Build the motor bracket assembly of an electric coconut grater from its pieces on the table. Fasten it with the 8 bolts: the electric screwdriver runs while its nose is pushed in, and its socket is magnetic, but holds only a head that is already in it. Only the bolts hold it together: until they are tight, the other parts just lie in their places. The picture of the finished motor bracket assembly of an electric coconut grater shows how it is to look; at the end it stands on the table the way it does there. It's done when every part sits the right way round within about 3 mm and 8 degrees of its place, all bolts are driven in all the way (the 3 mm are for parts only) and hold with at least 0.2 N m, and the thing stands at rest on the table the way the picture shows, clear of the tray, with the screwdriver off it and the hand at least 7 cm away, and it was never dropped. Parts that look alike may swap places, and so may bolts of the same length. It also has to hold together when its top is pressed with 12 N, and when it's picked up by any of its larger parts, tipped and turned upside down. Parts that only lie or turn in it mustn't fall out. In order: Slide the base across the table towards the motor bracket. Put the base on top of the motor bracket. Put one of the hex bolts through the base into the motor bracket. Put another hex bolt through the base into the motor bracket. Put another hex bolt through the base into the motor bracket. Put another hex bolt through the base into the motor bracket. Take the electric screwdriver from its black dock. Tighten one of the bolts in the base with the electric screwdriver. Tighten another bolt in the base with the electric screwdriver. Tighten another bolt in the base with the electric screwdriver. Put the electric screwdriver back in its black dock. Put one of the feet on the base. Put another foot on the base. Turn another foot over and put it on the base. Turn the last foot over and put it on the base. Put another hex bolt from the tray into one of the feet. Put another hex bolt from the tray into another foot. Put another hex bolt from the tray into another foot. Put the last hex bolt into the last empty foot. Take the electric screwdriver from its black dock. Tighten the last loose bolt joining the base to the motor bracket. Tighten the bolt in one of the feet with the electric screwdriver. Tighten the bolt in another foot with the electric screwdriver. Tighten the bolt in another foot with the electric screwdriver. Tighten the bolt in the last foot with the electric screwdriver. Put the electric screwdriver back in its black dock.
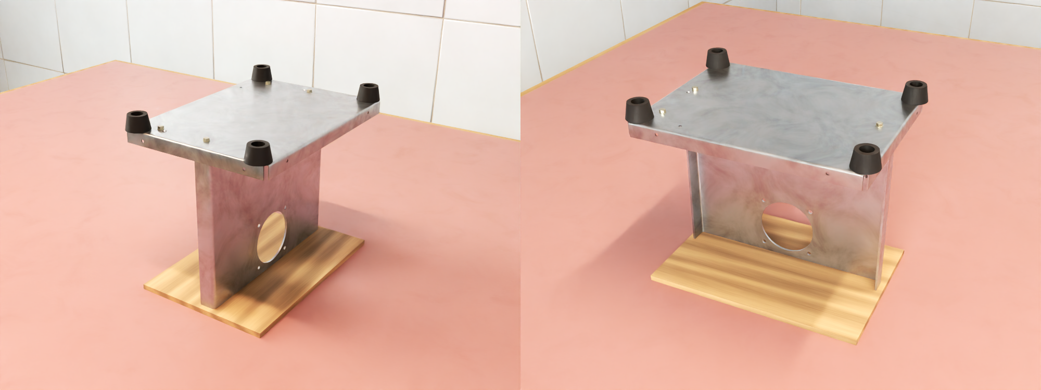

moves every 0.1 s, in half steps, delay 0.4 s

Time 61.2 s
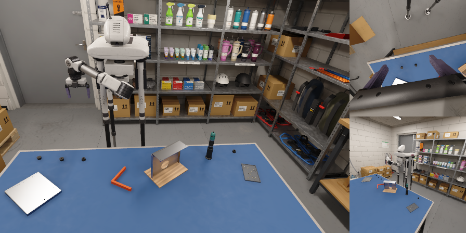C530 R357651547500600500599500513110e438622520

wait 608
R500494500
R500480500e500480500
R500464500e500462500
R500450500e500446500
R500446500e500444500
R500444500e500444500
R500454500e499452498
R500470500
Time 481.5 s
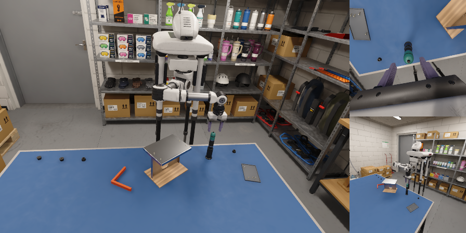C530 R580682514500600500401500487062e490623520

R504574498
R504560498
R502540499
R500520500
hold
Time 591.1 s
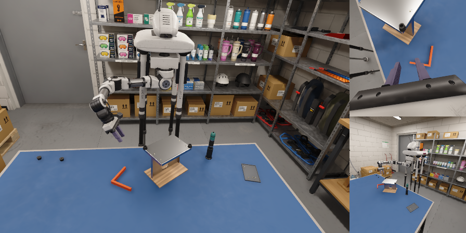C530 R437676474547588499496501400038e406631565

B493453501
B493455501
B493456501
B493459501
B494461501
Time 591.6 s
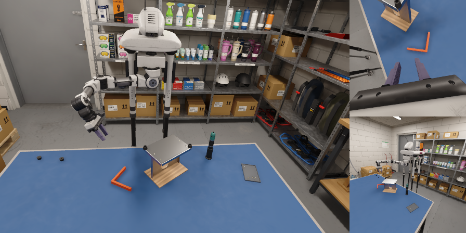C530 R413676475547588499496501400038e383631566

B494464500
B495467500
B495471500
B496475501
B497479501
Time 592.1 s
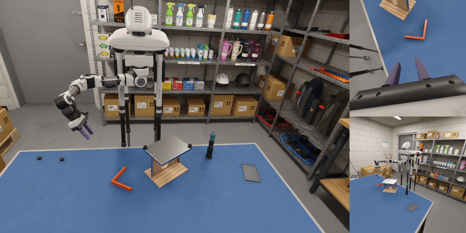C530 R393676476547588500497501400038e362631567

B498483501
B498487500
B498492500
hold
hold
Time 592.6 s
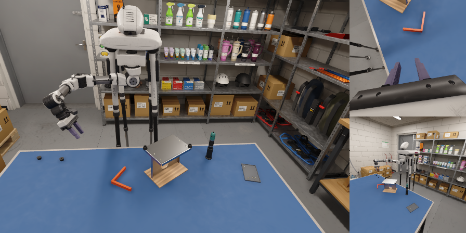C530 R381676476547588500497501400038e350631567

hold
hold
hold
hold
hold
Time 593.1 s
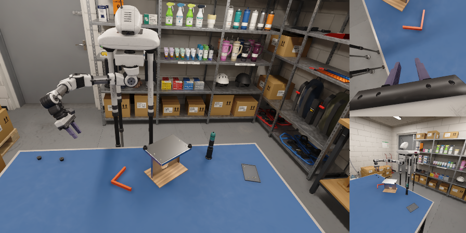C530 R380676476547588500497501400038e348631567

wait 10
R500500500500500500508
R500500500501500502500
R498498501503502505500
R490504502507504515500
R478514506509506524500
R463538511512508534500
R447562518516510543500
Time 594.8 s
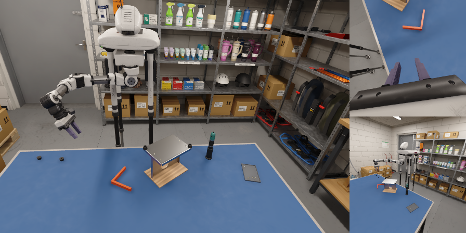C530 R379676476546589500497502400046e348630567

R434580524516512550500
R426588526516512552500
R423590525513512551500
R426594521510512550500
R431592519508512551500
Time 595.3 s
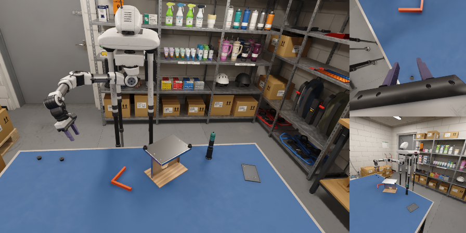C530 R371685479522597507488510401046e350625565

R436592519508510551500
R437588521508510551500
R435586521506510550500
R443574520502510547500
R458560515502506541500
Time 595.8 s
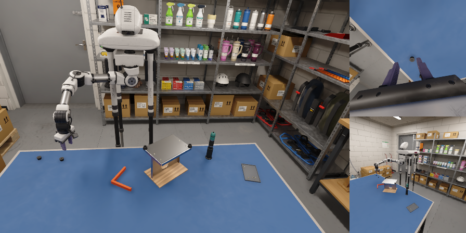C530 R353708485480596517473511404046e352626560

R476540509501504530500
R488524503500504520500
R494508501499502512500
R498504501
hold
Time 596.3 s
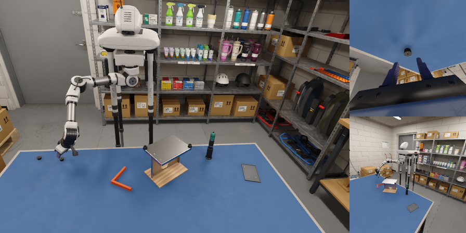C530 R339726489446581524463503407046e357633552

hold
hold
hold
hold
hold
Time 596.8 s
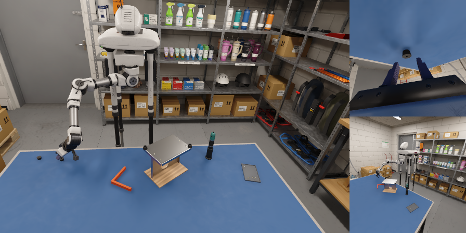C530 R338728490441577524462500408046e358634551

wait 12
R500506500
R500514500
R500522500
R500526500
R498526501
R497524499
R497516499
hold
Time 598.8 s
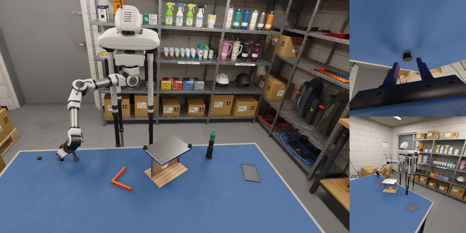C530 R338732490441577524462500408046e359637550

R500500500
hold
hold
hold
R500500500500500500474
hold
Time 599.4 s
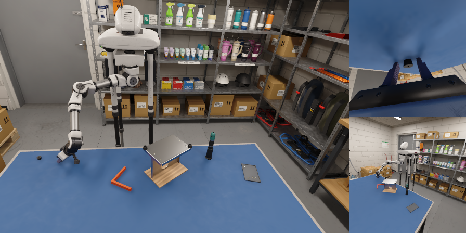C530 R338735490441577524462500408046e359639549

hold
hold
hold
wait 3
R500500500500500500494
hold
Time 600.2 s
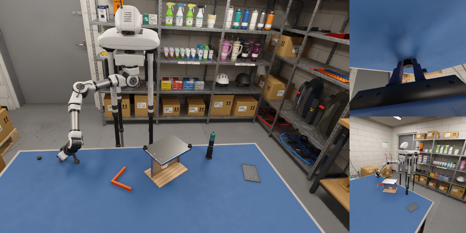C530 R338735490441577524462500408025e359639549

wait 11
R500498500500500496500
R499494498498500492500
R499488498494500483500
R497486499491500476500
R498490501486500465500
R501496502482500456500
R501498502479500446500
R500498500476500438500
R499500498474502435500
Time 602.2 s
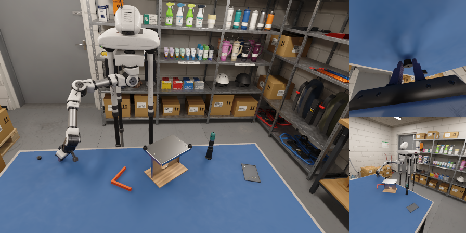C530 R337733489451585521462501407025e354636556

R499500498471502434500e474562576
R502500499471500434500
R501500502473500433500
R500500500476500438500
R500500500477500447500
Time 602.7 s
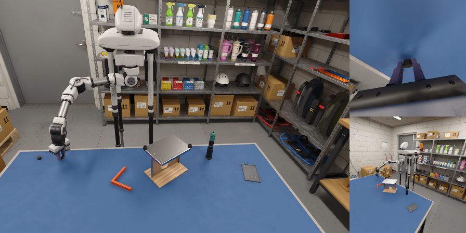C530 R338732489498600502462501408025e345644575

R500504500482500457500
R500506500487500467500
R502508499492500477500
R502508499494500487500
R500504500497500495500
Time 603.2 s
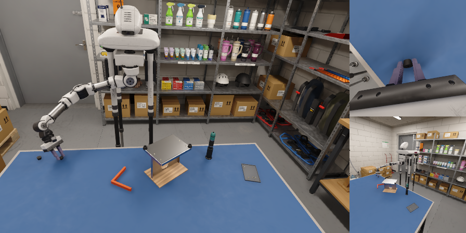C530 R338732490547586481462500407025e347660580

hold
hold
R502500499500500500500
hold
R500500500
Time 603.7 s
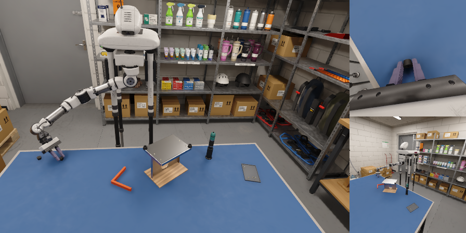C530 R337734490559577476462501407025e349664578

hold
R498502501
R499504498
R501506497
R501508497
R500500500
R500498500
hold
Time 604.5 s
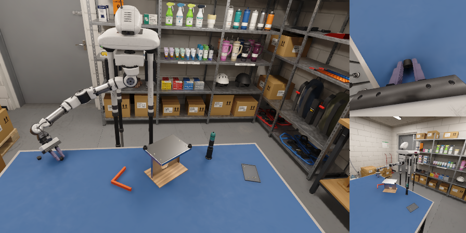C530 R337734489559577476462501407025e349664577

hold
hold
hold
hold
hold
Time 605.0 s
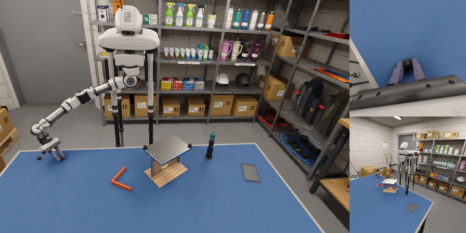C530 R338734489559577476462501407025e349664577

R500498500500500500517
hold
hold
hold
hold
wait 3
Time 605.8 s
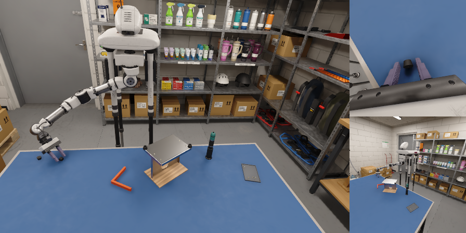C530 R337734489559577476462501407042e349664578

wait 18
R502500499502500504500
R502500499505500511500
R502498499508500523500
R499498498513500532500
R497498499518498543500
R499500498523498553500
R500500500525500563500
R501500502526500570500
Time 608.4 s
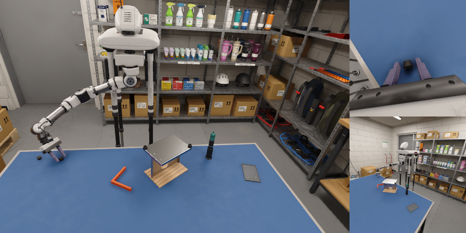C530 R338734489551584480462500407042e347660580

R500500504529500572500
R501500502529500572500
R500500500529500572500
R498502501528500571500
R497502499526500565500
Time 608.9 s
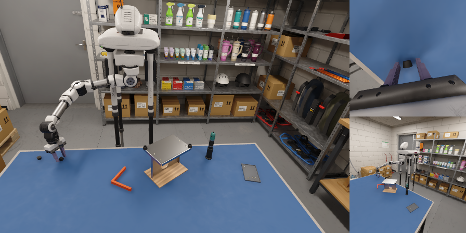C530 R338734489503600499463500407042e346642573

R497504499523500558500e560520419
R497502499520500548500e548536442
R501502502517502536500e535542462
R501500502511502524500
R501502502507500515500
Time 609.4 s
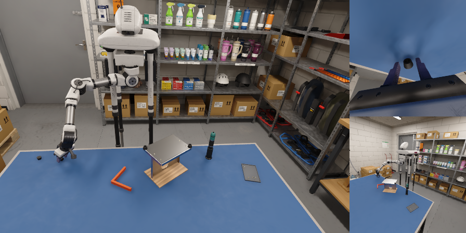C530 R337734489448582521463500407042e358637550

hold
R501500502501500502500
R500500500
hold
hold
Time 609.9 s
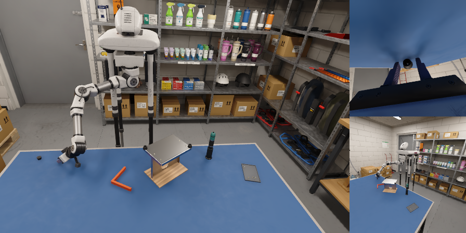C530 R337734489430565529462501407042e364643544

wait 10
R500504500
hold
hold
R500498500500500500478
hold
R500500500
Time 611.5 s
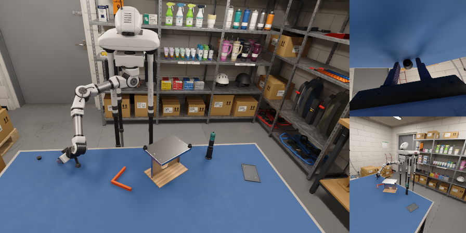C530 R337735489430565529462501407042e364644544

hold
hold
hold
hold
hold
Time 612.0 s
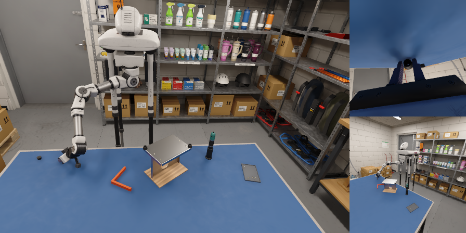C530 R337735489429565529462501407024e364644544

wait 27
R500500500
R502492499
R503482501498502501500
R512474501491508504500
R526476503484514508500
R552476507476522509500
R576472511470528512500
R595466515467532513500
R603466518467530513500
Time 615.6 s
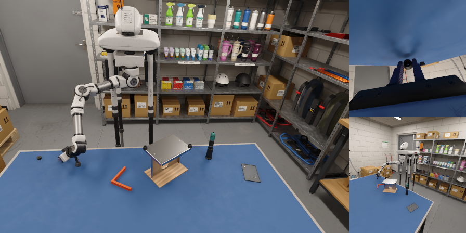C530 R339731490429565529459496409024e364641544

R606468519466528512500e506494493
R606468519467524509500
R606468519465522505500e518470483
R610466517464520503500e535444471
R613470516463518502500e538448469
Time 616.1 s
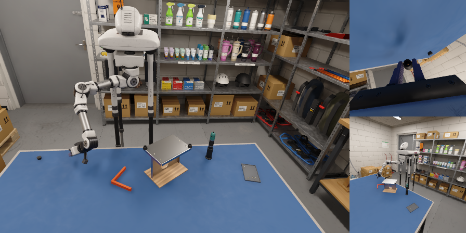C530 R360724493429565528441468425024e365637543

R615474515462516500500e537466470
R612474514462514500500e541462470
R611474515462514498500
R611476517463514495500e552460469
R611472517464514493500e555458470
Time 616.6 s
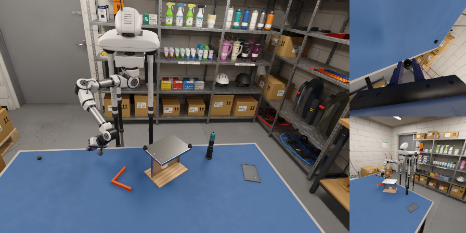C530 R387716497431570518432446450024e371628538

R610472517464512493500
R608472518463512491500
R607470516463512491500
R610470517464512488500e559486475
R612472518464510488500e576468474
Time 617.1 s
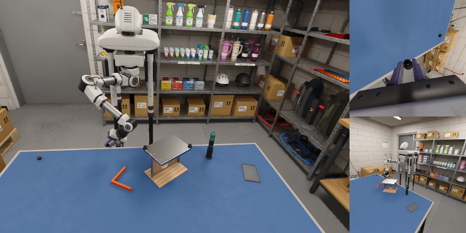C530 R415709501434575502426436478024e384619530

R613472520465510486500
R611472521464510484500
R609472522466508483500
R610470517465508481500
R613470516465506481500
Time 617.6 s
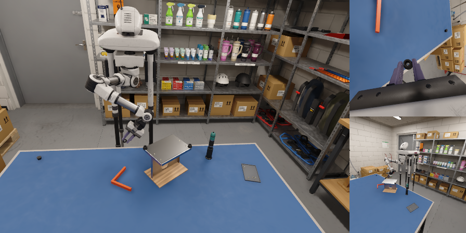C530 R443702506441579483420441506024e400614524

R615474515466506478500
R617476514468504478500
R614476513468502478500
R612474514468498478500
R611476517468492478500
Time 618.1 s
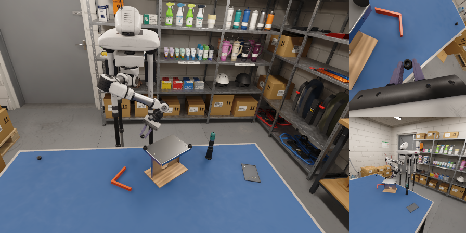C530 R471695511451579462413459527024e420613519

R614476518470486479500
R607478516472482482500
R592480512474480486500
R565488507480482490500
R537494505486486493500
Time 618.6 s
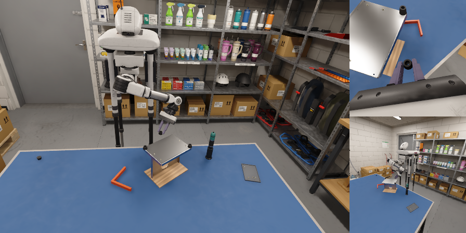C530 R499689515467573440407485534024e443612520

R514500502494492496500
hold
hold
R500500500
hold
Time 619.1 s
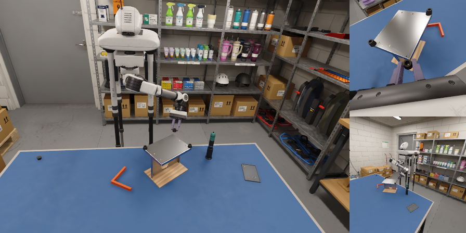C530 R517685517483564425402500522024e454612522

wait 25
R499500498
R498500492
R494502483
R492506468
R490508460
R490508465
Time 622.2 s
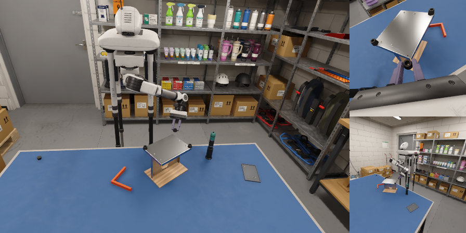C530 R517685516484564425402500521024e453612522

R492508477
R497504488
hold
hold
R500500500
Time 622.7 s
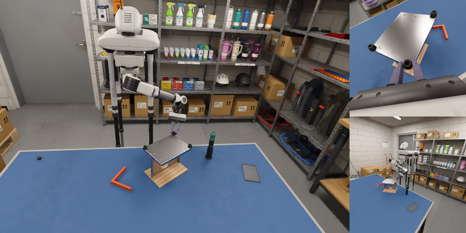C530 R515687509484564425402500521024e449612521

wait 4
R500502500
R500506500
R500508500
R500508500
R500500500
hold
hold
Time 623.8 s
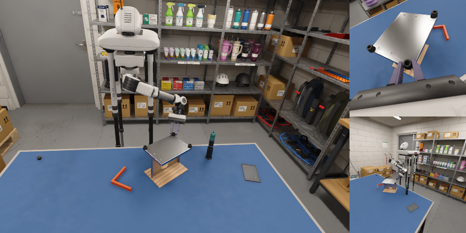C530 R514688508484564425402500521024e449612521

hold
hold
hold
hold
hold
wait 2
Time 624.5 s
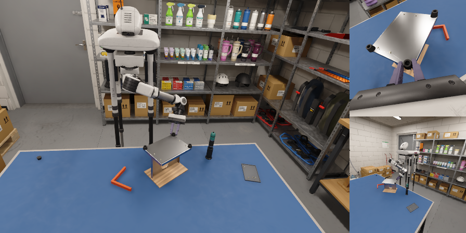C530 R514688508484564425402500521024e449612521

hold
hold
hold
hold
hold
hold
hold
hold
hold
hold
hold
hold
hold
R499500503
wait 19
R500500500500500500515
R500500500500500500514
hold
hold
hold
hold
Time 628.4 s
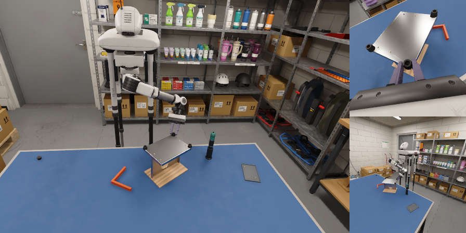C530 R514688509484564425402500521030e449612521

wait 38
R500498500
R500488500
R500474500
R498458501
R498450501
R498454501
R500468500
